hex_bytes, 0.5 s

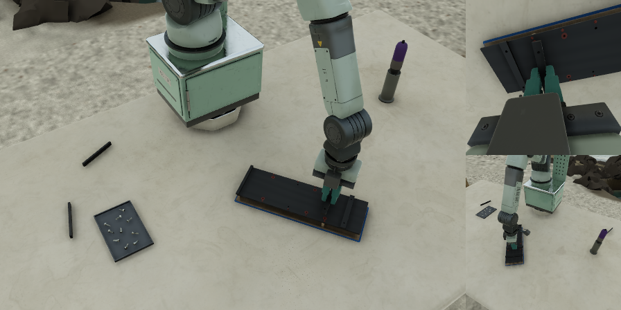R 225 839 674, -1 100 1, -90 -1 43, 11. Camera 898, -1 72 69, 100 1 0

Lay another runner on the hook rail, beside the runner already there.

8277F48677FC7F779AEDF
